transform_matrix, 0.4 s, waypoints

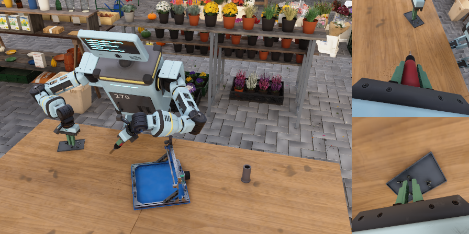R 386 -264 32, -1 0 -100, 4 -100 0, 11. L 496 112 193, -21 -61 -76, -94 33 -1, 31. Base. Camera 1747 778 1190, -81 -25 -53, -28 96 -2
right matrix: 0.999 0.039 -0.014 0.386 0.039 -0.999 -0.004 -0.264 -0.014 0.004 -1.000 0.032; gripper: 0.011
left matrix: -0.259 -0.942 -0.212 0.496 -0.720 0.335 -0.609 0.112 0.644 -0.005 -0.765 0.193; gripper: 0.031
base: 0.000 0.000 0.000

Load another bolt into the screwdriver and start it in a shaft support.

right matrix: 0.999 0.048 -0.007 0.387 0.048 -0.999 -0.001 -0.263 -0.007 0.001 -1.000 0.013
left matrix: -0.259 -0.942 -0.212 0.496 -0.718 0.335 -0.610 0.112 0.646 -0.006 -0.763 0.194; gripper: 0.000
